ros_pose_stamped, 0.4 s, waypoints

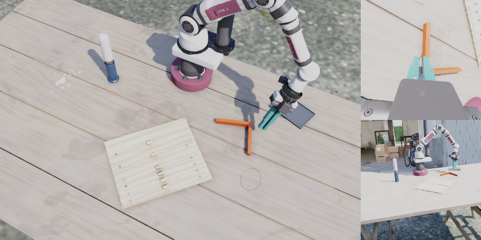R 142 348 65, 43 -26 -86, 25 -88 39, 6. Camera 862 392 1091, -49 -25 -83, -46 89 0
pose: {position: {x: 0.1420, y: 0.3481, z: 0.0650}, orientation: {x: 0.951, y: 0.169, z: 0.197, w: 0.170}}
gripper: {position: 0.0061}

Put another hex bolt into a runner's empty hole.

pose: {position: {x: 0.1930, y: 0.2877, z: 0.0664}, orientation: {x: 0.851, y: 0.399, z: 0.185, w: 0.288}}
gripper: {position: 0.0003}
